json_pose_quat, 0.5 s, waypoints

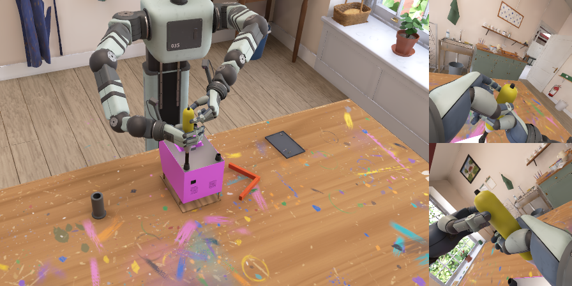R 688 -133 331, 2 100 5, 100 -2 2, 0, tips 12 47 97, 18 37 103, 4 33 100, -9 36 101. L 685 -174 385, 10 -94 -34, -99 -11 0, 16, tips 13 -20 104, 13 -59 105, 5 -38 53, -8 -36 47. Base. Camera 1753 -579 1218, -71 32 -63, 37 93 7
{"right": {"position": [0.688, -0.133, 0.331], "rotation": [0.503, -0.487, -0.487, -0.522], "gripper": 0.000, "thumb": [0.012, 0.047, 0.097], "index": [0.018, 0.037, 0.103], "middle": [0.004, 0.033, 0.100], "ring": [-0.009, 0.036, 0.101]}, "left": {"position": [0.685, -0.174, 0.385], "rotation": [0.387, 0.609, -0.545, 0.427], "gripper": 0.016, "thumb": [0.013, -0.020, 0.104], "index": [0.013, -0.059, 0.105], "middle": [0.005, -0.038, 0.053], "ring": [-0.008, -0.036, 0.047]}, "base": [0.000, 0.000, 0.000]}

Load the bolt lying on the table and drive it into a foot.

{"right": {"position": [0.688, -0.133, 0.326], "rotation": [0.506, -0.487, -0.485, -0.521], "thumb": [0.016, 0.063, 0.087], "index": [0.015, 0.023, 0.095], "middle": [0.005, 0.032, 0.100], "ring": [-0.009, 0.034, 0.100]}, "left": {"position": [0.686, -0.175, 0.383], "rotation": [0.388, 0.606, -0.545, 0.431], "gripper": 0.001, "thumb": [0.017, -0.057, 0.087], "index": [0.019, -0.023, 0.087]}, "base": [0.000, 0.001, 0.001]}
